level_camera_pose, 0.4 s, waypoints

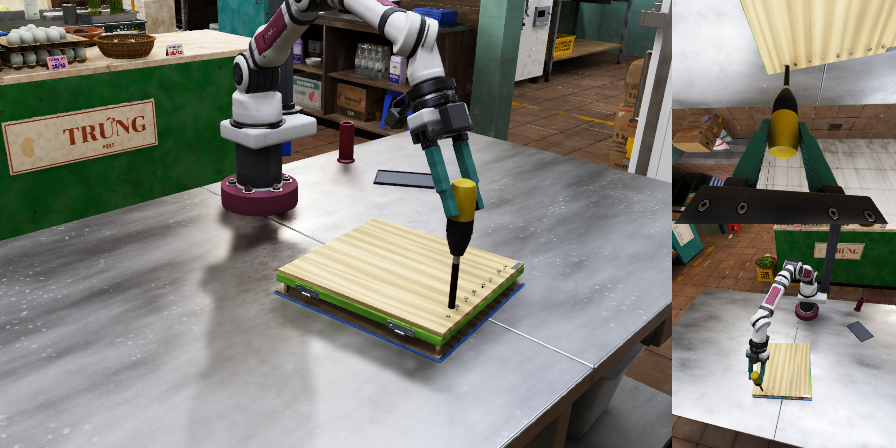R 183 341 862, 29 86 -42, 82 0 57, 37. Camera 559, 1 40 92, 100 -2 0
R546585465529586458582500557037

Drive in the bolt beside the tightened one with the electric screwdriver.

R548585468529586459582500557000
